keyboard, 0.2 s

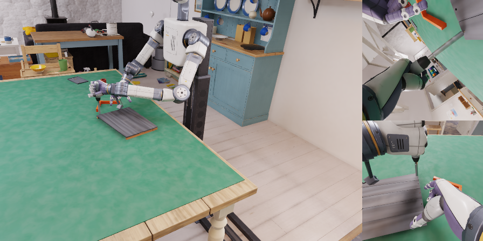R -331 665 1466, 25 84 -47, -96 17 -21, 71, tips 15 -12 123, 15 105 124, 7 43 74, -10 41 65, -21 39 60. L -498 570 1358, -95 11 -28, 27 -12 -95, 0, tips 35 -64 103, 20 -38 68, 5 -37 68, -9 -33 63, -22 -32 60. Base. Camera 733, 3 46 89, 100 -6 0

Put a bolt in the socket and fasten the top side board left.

L> f2 ring -1 0 -1
